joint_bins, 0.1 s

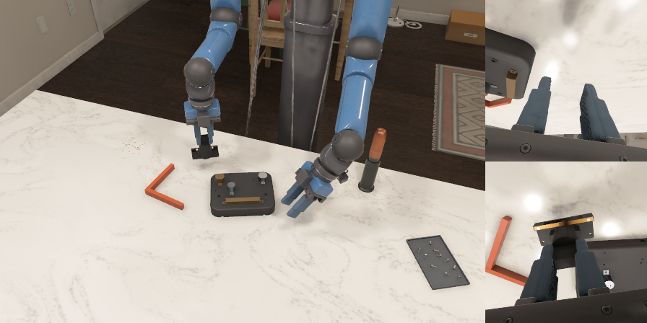R joints -14 -7 103 0 -96 -21, 385 -143 889, 0 -1 -100, -57 82 -1, 24. L joints 9 -2 82 35 -64 -71, 487 166 840, 37 -45 -81, 77 64 0, 36. Torso joints 816. Base. Camera 1206 360 1674, -67 -31 -68, -42 91 0

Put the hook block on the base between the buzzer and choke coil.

116 135 123 128 127 144 1 128 128 128 128 128 128 97 128 128 128 128
